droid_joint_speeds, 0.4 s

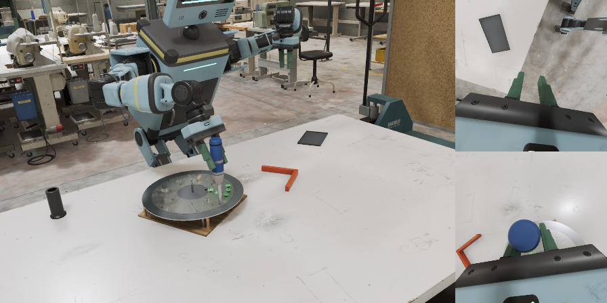R joints 123 50 -88 74 -103 67 -153, 706 -385 184, 50 0 -86, 0 -100 0, 34. L joints 140 74 -78 130 -64 110 -29, 344 331 286, 1 0 -100, -100 0 -1, 30. Torso joints 360. Base. Camera 1489 -1026 645, -69 60 -39, 67 74 -6

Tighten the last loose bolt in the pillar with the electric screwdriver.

[0.02, 0.00, 0.01, 0.01, 0.00, 0.02, 0.00, 1.00, 0.00, 0.00, 0.00, 0.00, 0.00, 0.00, 0.00, 0.73, 0.000, 0.000, 0.000, 0.000]
